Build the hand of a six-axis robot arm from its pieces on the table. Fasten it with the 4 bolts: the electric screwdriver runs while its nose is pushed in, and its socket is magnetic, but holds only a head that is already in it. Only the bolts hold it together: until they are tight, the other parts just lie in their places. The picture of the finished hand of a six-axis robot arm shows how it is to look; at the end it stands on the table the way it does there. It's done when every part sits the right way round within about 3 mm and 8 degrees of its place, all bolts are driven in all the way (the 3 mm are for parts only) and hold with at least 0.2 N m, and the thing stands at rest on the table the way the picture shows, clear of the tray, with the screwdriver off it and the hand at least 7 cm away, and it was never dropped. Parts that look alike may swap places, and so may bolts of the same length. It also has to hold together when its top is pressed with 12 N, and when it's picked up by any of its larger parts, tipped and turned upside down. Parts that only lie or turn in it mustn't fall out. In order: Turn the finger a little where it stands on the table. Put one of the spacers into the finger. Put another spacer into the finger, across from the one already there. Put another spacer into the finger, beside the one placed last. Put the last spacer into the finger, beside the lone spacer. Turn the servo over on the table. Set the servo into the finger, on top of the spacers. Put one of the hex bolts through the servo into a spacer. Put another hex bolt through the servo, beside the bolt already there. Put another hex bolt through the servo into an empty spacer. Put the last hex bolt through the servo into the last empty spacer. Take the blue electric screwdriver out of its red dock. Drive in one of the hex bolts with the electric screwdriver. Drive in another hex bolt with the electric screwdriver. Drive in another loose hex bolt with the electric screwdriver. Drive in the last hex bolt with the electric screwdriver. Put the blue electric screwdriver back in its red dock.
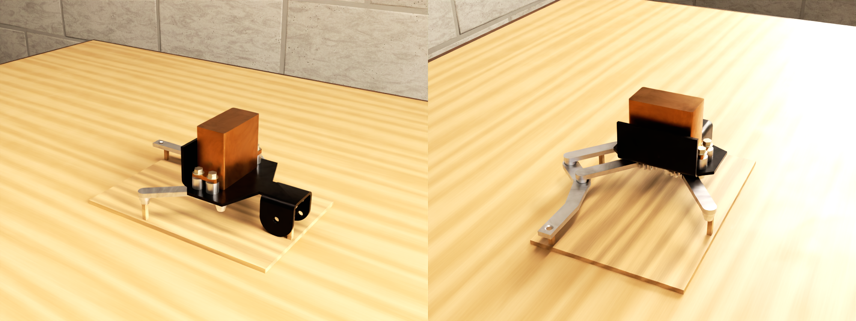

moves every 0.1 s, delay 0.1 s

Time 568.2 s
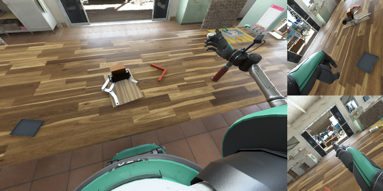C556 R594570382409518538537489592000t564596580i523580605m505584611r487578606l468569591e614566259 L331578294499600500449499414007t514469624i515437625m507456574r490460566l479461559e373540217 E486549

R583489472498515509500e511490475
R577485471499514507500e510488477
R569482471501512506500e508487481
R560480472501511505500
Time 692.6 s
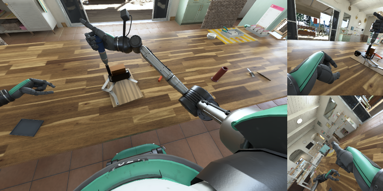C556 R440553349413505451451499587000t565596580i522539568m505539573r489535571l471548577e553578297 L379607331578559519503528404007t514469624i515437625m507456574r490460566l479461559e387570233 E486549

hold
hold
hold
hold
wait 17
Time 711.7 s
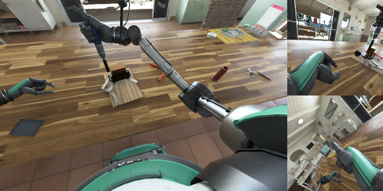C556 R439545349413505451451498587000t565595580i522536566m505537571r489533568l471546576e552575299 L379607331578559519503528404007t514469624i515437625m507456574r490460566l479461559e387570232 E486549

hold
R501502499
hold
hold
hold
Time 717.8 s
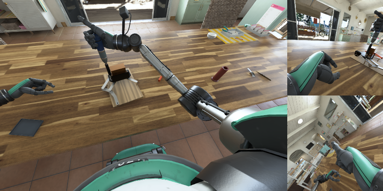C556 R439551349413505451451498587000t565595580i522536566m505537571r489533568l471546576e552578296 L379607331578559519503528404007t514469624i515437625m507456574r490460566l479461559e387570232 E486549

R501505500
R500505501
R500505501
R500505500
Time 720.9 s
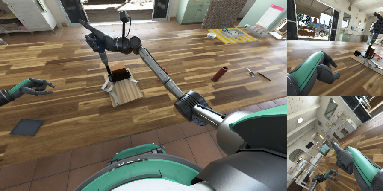C556 R439554349413506451451498587000t566595580i522535564m505536570r489531567l471545575e548581293 L378607331578559519503528404007t514469624i515437625m507456574r490460566l479461559e387570233 E486549

hold
hold
hold
hold
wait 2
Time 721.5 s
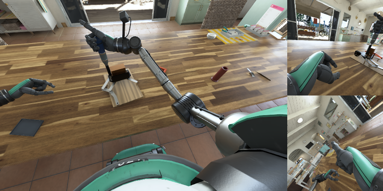C556 R439554349413506451451498587000t566595580i522535564m505536570r489531567l471545576e546582292 L378607331578559519503528404007t514469624i515437625m507456574r490460566l479461559e387570233 E486549

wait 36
R500503501
R500498501e503499502
R500492501e506495506
R501488501e510491510
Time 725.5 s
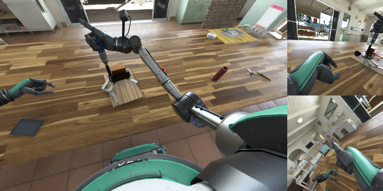C556 R439553349413506451451498587000t566595580i522535564m505536570r489531566l471545575e546582292 L379607331578559519503528404007t514469624i515437625m507456574r490460566l479461559e387570233 E486549

R501484499e513490511
R504484493r500502495e516492509
R505492488500500500500
R506497488
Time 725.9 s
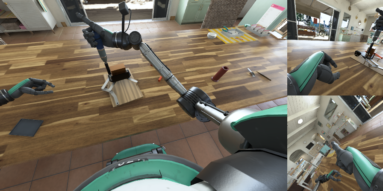C556 R440548347413505452451498587000t566595580i522535564m505536570r489531566l471545575e551579296 L379607331578559519503528404007t514469624i515437625m507456574r490460566l479461559e387570232 E486549

R505501491
R503500495500500500500
hold
hold
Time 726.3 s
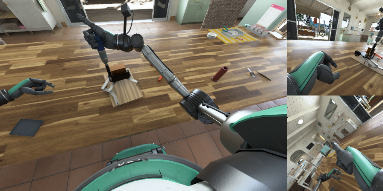C556 R441548344412504452452499588000t566595580i522535564m505536570r489531566l471545575e554580294 L378607331578559519503528404007t514469624i515437625m507456574r490460566l479461559e387570232 E486549

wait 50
R500500500
R501501501
R501502501
R501503500
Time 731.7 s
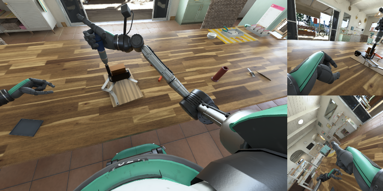C556 R441548344413504452452498587000t566595580i522535564m505536570r489531566l471545575e554580294 L379607331578559519503528404007t514469624i515437625m507456574r490460566l479461559e387570232 E486549

R500503499
R500503499
R500504500
R500505500
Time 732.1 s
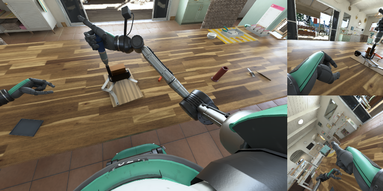C556 R441549345413504452452498587000t566595580i522535564m505536570r489531566l471545575e554581294 L378607331578559519503528404007t514469624i515437625m507456574r490460566l479461559e387570233 E486549

R500505500
R500505500
R500505501
R500503501
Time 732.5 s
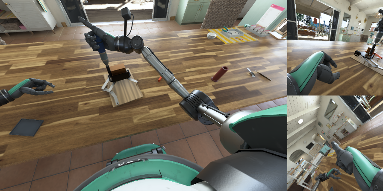C556 R441550345413505452452498587000t566595580i522535564m505536570r489531566l471545575e554581294 L378607331578559519503528404007t514469624i515437625m507456574r490460566l479461559e387570233 E486549

R501503500
R501504500
R500505500
hold
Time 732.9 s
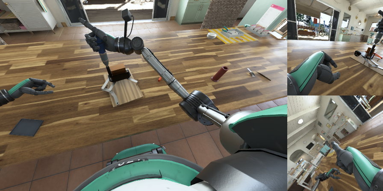C556 R441551345413505452452498587000t566595580i522535564m505536570r489531566l471545575e554581293 L378607331578559519503528404007t514469624i515437625m507456574r490460566l479461559e387570233 E486549

R500505500
hold
R500505501
R500505501
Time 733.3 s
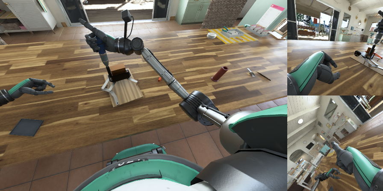C556 R441551345413505452452498587000t566595580i522535564m505536570r489531566l471545575e554582293 L378607331578559519503528404007t514469624i515437625m507456574r490460566l479461559e387570233 E486549

hold
R501505500
R501506501
hold
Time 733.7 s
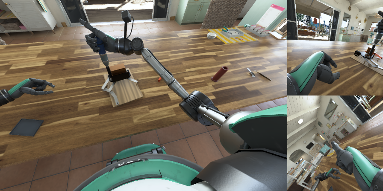C556 R441552345413505452452498587000t566595580i522535564m505536570r489531566l471545575e554582293 L378607331578559519503528404007t514469624i515437625m507456574r490460566l479461559e387570233 E486549

R500505501
hold
R500505501
R500506501
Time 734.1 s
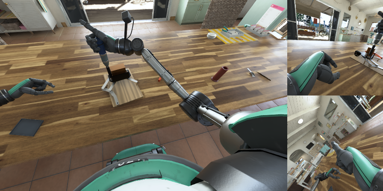C556 R441552345413505452452498587000t566595580i522535564m505536570r489531566l471545575e554582293 L378607331578559519503528404007t514469624i515437625m507456574r490460566l479461559e387570233 E486549

hold
hold
hold
R500505501
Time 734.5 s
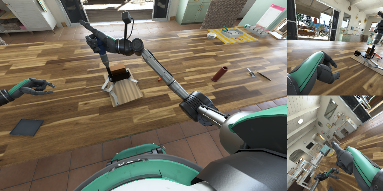C556 R441553345413505452452498587000t566595580i522535564m505536570r489531566l471545575e554582293 L378607331578559519503528404007t514469624i515437625m507456574r490460566l479461559e387570233 E486549

hold
R500506500
hold
hold
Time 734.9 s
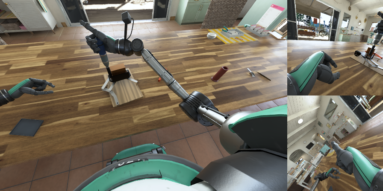C556 R441553345413505452452498587000t566595580i522535564m505536570r489531566l471545575e554582293 L378607331578559519503528404007t514469624i515437625m507456574r490460566l479461559e387570233 E486549

hold
R501505501
hold
R500505501
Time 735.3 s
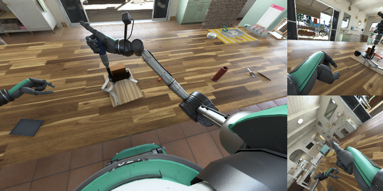C556 R441553344413505452451498587000t566595580i522535564m505536570r489531566l471545575e554582293 L378607331578559519503528404007t514469624i515437625m507456574r490460566l479461559e387570233 E486549

R500505501
Rm500503494r500502495l500500498
hold
Re476515480
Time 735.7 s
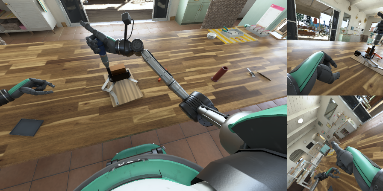C556 R441553344413505451451498587000t566595580i522535564m505535570r489531566l471545575e554582293 L378607331578559519503528404007t514469624i515437625m507456574r490460566l479461559e387570233 E486549

hold
hold
hold
hold
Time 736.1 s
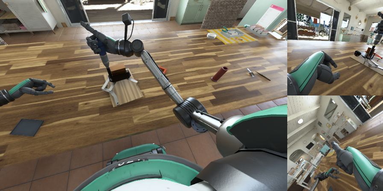C556 R441553345413505452452498587000t566595580i522535564m505535570r489530566l471545575e548586289 L379607331578559519503528404007t514469624i515437625m507456574r490460566l479461559e387570233 E486549

hold
hold
hold
hold
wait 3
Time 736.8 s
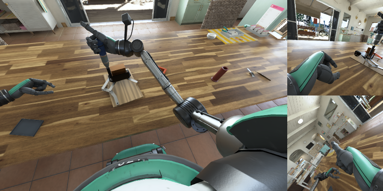C556 R441553345413505452452498587000t566595580i522535564m505535570r489530566l471545575e547586288 L378607331578559519503528404007t514469624i515437625m507456574r490460566l479461559e387570233 E486549

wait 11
R501501501e503500501
R501495501e507495507
R499489503e510490513
R497486506e508486516
R496485508e505483518
